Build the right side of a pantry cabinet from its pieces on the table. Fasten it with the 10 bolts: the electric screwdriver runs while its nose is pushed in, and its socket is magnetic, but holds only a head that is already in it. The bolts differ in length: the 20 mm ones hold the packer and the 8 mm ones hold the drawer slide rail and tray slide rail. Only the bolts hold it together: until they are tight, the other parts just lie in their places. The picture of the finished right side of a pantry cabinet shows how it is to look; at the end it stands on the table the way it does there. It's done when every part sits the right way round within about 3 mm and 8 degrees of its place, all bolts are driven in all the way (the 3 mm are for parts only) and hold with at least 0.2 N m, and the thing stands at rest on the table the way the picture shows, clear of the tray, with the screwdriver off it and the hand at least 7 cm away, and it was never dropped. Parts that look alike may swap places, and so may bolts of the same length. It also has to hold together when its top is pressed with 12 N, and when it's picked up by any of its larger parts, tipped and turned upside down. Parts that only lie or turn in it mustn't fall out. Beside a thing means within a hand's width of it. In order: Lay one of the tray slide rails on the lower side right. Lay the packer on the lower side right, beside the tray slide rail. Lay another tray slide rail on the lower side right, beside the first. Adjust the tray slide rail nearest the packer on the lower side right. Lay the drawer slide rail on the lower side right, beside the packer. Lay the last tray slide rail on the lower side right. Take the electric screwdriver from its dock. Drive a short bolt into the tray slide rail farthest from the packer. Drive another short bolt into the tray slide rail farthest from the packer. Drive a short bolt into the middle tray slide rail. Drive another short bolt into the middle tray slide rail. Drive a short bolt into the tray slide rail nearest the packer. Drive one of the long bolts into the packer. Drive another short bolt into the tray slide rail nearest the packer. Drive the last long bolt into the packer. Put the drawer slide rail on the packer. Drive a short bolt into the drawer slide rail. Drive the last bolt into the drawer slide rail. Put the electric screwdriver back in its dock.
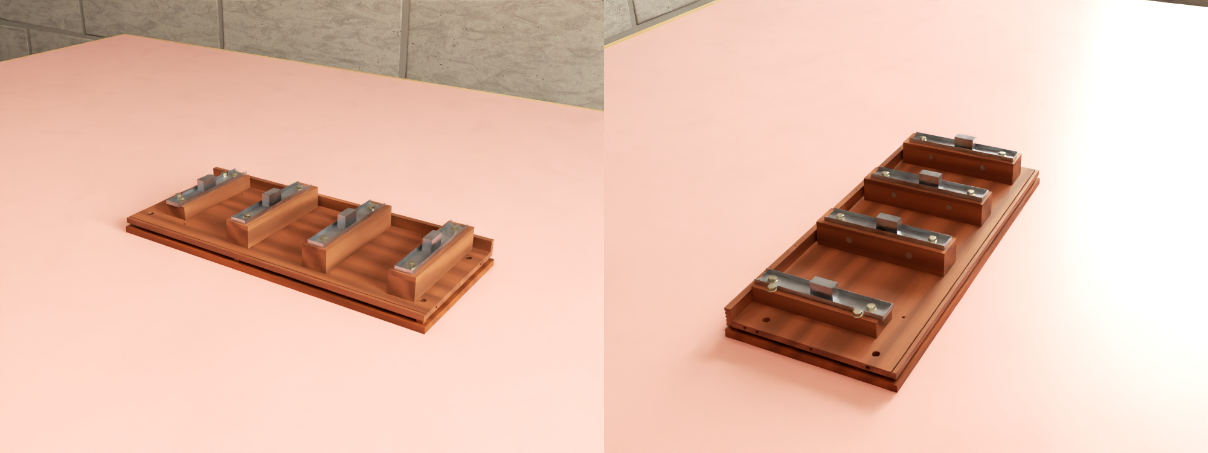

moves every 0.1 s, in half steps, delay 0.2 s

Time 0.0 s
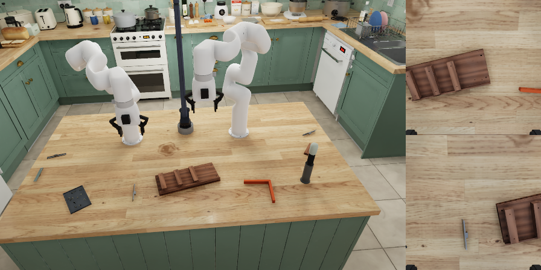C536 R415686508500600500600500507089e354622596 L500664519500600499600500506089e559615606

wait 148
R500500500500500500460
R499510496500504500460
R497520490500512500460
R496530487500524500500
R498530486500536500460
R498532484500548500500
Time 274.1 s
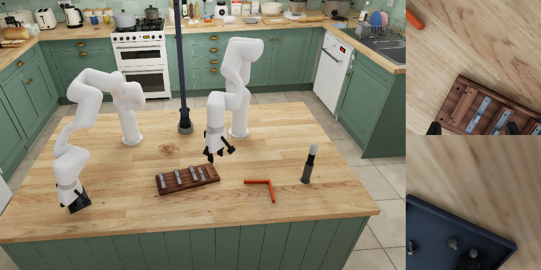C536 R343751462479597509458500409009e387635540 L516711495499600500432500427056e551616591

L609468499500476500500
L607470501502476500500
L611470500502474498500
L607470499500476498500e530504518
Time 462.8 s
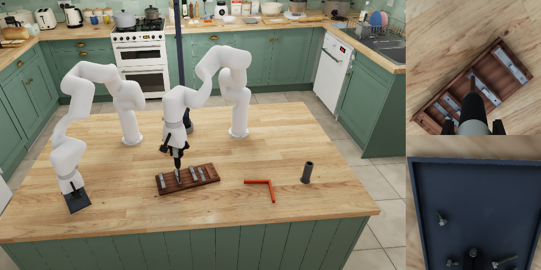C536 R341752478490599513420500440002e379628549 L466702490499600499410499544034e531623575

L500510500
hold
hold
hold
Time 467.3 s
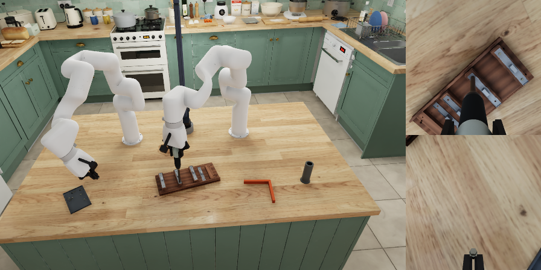C536 R372730487549587508472525407002e377620565 L466702490499600499410499544034e531623575

R580502524472474452500
R578504522473478456500
R570508519476484465500
R557514515483490476500
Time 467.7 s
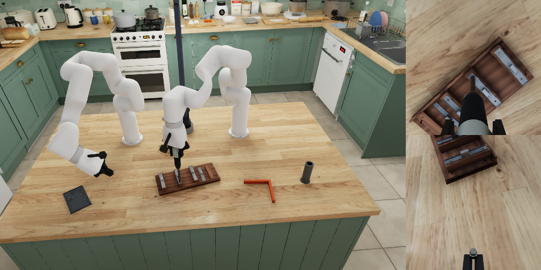C536 R389730492574567506499511401002e376621564 L466702490499600499410499544034e531623575

R537520509492494487500
R528522505
R532518504
R528512503
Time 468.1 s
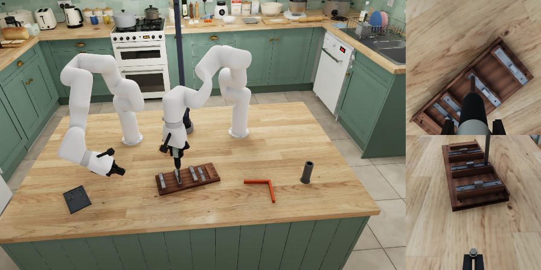C536 R399733494582556506507500400002e375622561 L466702490499600499410499544034e531623575

hold
hold
R500498498498500500500
R500500500
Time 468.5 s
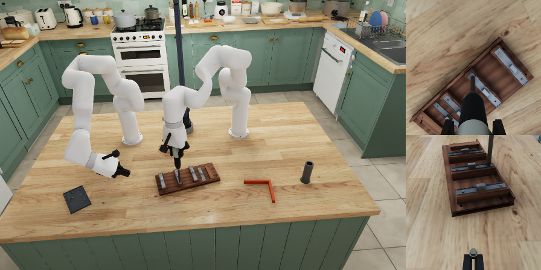C536 R403735495582556506507500400002e376622560 L466702490499600499410499544034e531623575

hold
hold
hold
hold
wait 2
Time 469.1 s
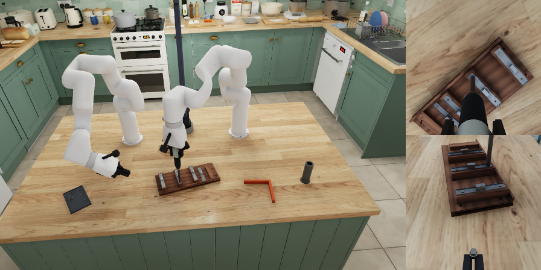C536 R403735495583556505507500400002e376622561 L466702490499600499410499544034e531623575

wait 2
L502508500500498500500
L504504499502494502500
L509502495503492504500
L519502490507494511500
L530506488508496517500
L540508483511498524500
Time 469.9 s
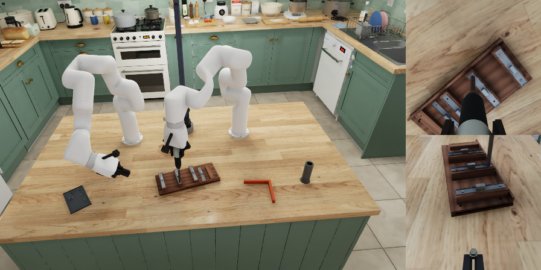C536 R403735495583556505507500400002e376622560 L468701489495600501408495540034e532623575

L545512481511500524500
L545514481511500524500
L543518479513500526500
L539520479513500524500
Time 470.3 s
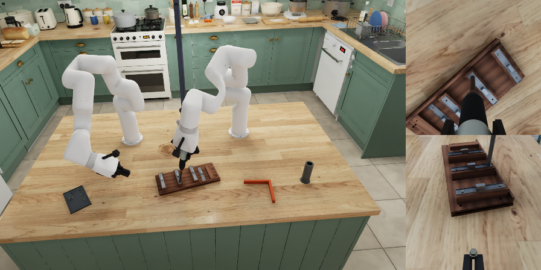C536 R403735495583556505507500400002e376622561 L477702485476597509411474538034e537622574

L532518484510500519500
L523512491506500513500
L515502494505500509500
L506484497
